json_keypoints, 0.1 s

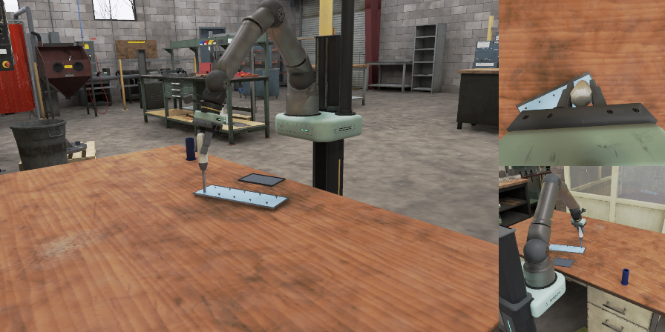R 670 176 917, 34 -1 -94, 0 -100 1, 30. Base. Camera 1337 1318 1209, -58 -77 -26, -79 61 -3
{"arm": {"points": [629.3, 177.0, 1029.7, 670.5, 201.0, 916.8, 670.5, 151.5, 917.1]}, "base": [0.0, 0.0, 0.000]}

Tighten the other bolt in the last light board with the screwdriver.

{"arm": {"points": [629.3, 177.1, 1026.2, 670.3, 186.3, 913.3, 670.3, 166.3, 913.4]}}
